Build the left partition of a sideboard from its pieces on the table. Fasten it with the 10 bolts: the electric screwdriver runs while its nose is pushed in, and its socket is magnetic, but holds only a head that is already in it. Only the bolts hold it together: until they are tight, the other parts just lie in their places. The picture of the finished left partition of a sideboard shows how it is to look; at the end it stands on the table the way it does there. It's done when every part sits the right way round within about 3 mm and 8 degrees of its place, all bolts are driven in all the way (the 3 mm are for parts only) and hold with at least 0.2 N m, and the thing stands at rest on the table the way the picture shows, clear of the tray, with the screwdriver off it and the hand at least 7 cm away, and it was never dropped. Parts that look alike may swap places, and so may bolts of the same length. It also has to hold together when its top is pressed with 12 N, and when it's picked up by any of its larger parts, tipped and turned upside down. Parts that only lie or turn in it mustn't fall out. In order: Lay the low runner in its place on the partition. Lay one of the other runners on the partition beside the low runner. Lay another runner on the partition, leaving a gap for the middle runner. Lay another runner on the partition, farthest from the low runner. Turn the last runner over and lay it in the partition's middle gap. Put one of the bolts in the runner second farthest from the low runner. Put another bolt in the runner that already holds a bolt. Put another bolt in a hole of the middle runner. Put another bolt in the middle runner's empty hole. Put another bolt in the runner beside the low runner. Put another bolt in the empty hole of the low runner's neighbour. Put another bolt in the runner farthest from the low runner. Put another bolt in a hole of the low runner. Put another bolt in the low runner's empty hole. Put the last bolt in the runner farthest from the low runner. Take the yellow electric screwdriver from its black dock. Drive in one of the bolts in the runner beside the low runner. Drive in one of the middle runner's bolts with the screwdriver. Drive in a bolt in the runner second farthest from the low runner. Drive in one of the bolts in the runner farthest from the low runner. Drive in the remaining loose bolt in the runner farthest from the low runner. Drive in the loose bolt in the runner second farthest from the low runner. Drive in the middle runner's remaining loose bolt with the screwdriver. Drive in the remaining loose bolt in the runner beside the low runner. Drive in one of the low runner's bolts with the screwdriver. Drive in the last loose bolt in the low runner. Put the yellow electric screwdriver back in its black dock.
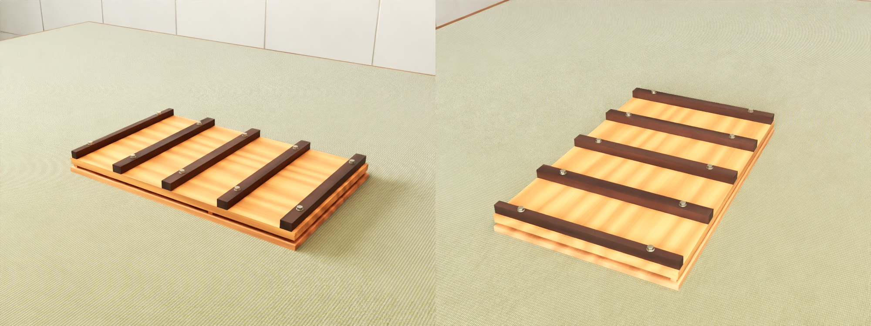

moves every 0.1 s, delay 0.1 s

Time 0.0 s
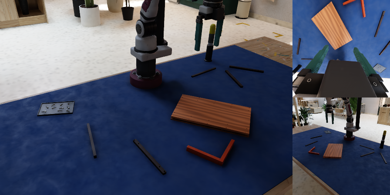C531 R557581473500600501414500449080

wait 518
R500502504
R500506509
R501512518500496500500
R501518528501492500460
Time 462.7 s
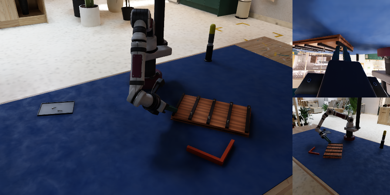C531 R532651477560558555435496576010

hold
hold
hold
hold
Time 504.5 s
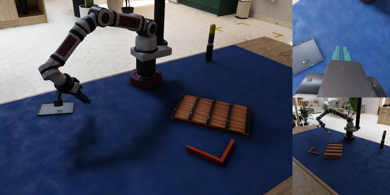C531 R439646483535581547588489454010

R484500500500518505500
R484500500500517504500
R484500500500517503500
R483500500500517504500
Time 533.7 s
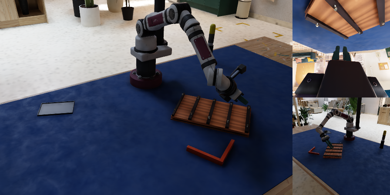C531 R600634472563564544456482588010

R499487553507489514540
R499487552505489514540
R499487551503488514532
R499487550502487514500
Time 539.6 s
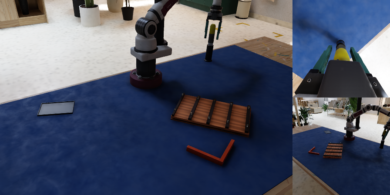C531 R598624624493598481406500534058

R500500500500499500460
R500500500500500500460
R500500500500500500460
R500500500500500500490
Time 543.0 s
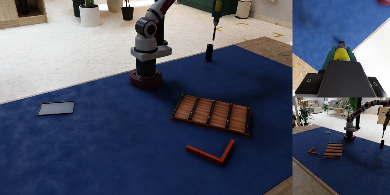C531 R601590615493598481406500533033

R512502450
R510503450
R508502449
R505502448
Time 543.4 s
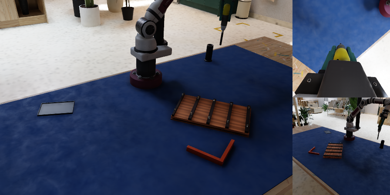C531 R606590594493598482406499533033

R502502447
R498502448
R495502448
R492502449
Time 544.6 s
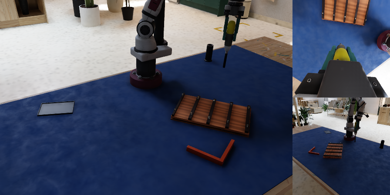C531 R593594529493598482406500533033

R464502462
R462502464
R460502466
R459503468
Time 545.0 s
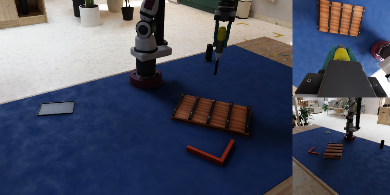C531 R578596513494598482406500533033

R462510473
R470523479
R480530486
R490529494
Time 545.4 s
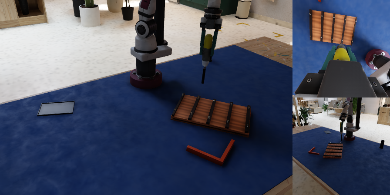C531 R563601501494598481406500533033

R496521498
R499512499
R500506500
hold
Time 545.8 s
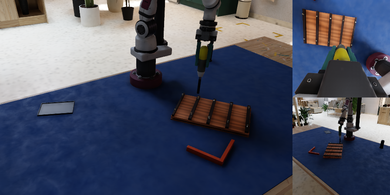C531 R560611499493598481406500533033

hold
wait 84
R501501501
R502505501
R502507501
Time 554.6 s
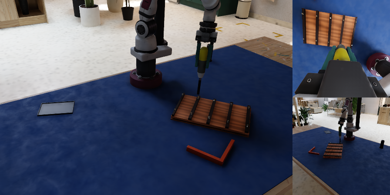C531 R560612499493598481406500533033

R501506500
R500505500
R500504500
R501502500
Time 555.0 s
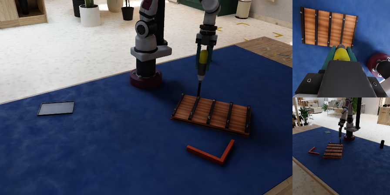C531 R561615499493598481406500533033

R501501500
R500502500
hold
hold
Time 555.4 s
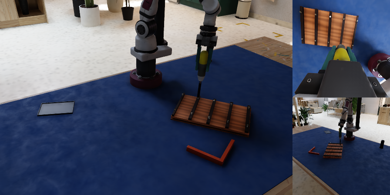C531 R561616499493598481406499533033

R499502500
hold
hold
R500502500
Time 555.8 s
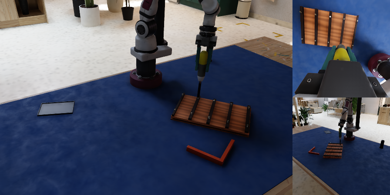C531 R561616499493598481406500533033

hold
hold
R500503500
R499503500
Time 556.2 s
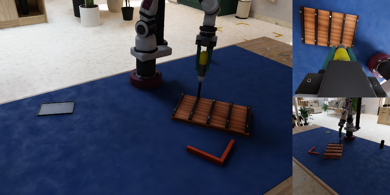C531 R561616499494598481406500533033

hold
hold
hold
R500502500
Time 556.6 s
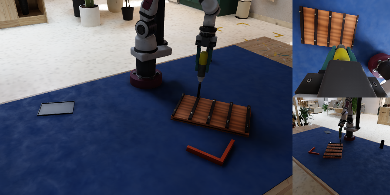C531 R561617499493598481406500533033

R500503500
hold
hold
hold
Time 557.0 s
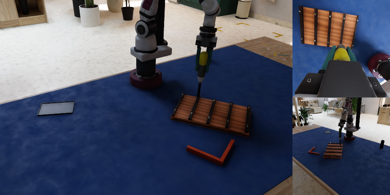C531 R561617499493598481406500533033

hold
hold
hold
hold
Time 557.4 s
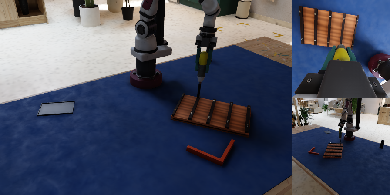C531 R561617499493598481406500533033

hold
hold
hold
hold
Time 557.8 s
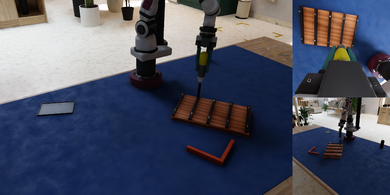C531 R561617499493598481406500533033

R500503500
hold
R500503500
R499504500
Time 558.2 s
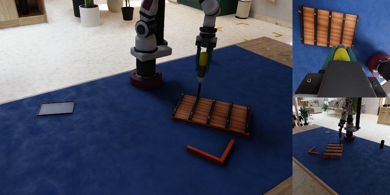C531 R561617499493598481406499533033

hold
hold
R500504500
hold
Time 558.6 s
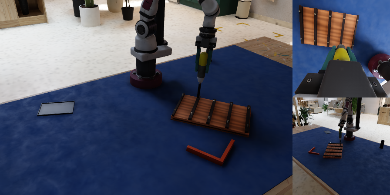C531 R561618499493598481406500533033

hold
hold
R499504500
hold
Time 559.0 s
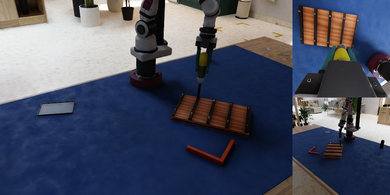C531 R561618499493598481406499533033

R500504500
R500504500
hold
R499504500
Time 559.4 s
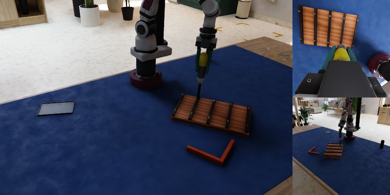C531 R561618499493598481406499533033

hold
R500504500
R500504500
hold
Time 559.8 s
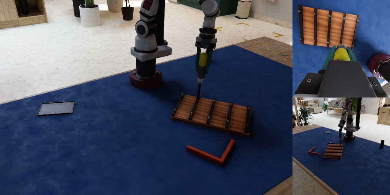C531 R561618499493598481406499533033

R499504500
hold
R500505500
hold
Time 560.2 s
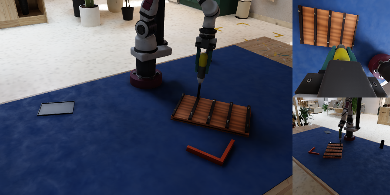C531 R561618499493598481406500533033

R499504500
hold
hold
R500504500
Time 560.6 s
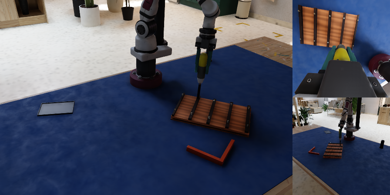C531 R561619499493598481406500533033

hold
hold
hold
hold
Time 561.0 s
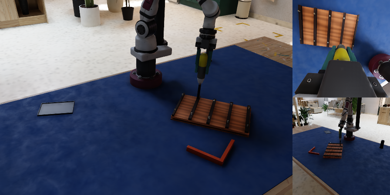C531 R561619499493598481406499533033

R499504500
hold
hold
hold
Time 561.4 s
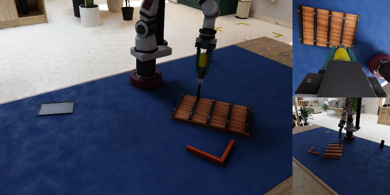C531 R561619499493598481406500533033

R500504500
hold
hold
hold
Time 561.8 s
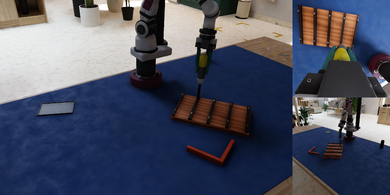C531 R561619499493598481406499533033

hold
hold
hold
hold
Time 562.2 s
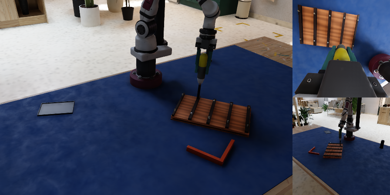C531 R561619499493598481406499533033

hold
hold
hold
hold
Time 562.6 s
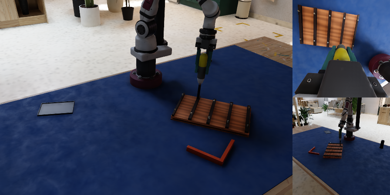C531 R561619499493598481406499533033

hold
hold
hold
hold
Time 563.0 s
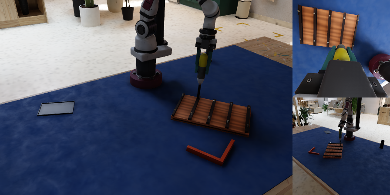C531 R561619499493598481406499533033

hold
hold
hold
hold
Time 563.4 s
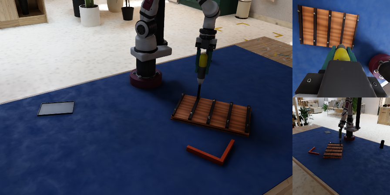C531 R561619499493598481406499533033

R500503500500498500500
R500497500500496500500
R499481500
R499473500
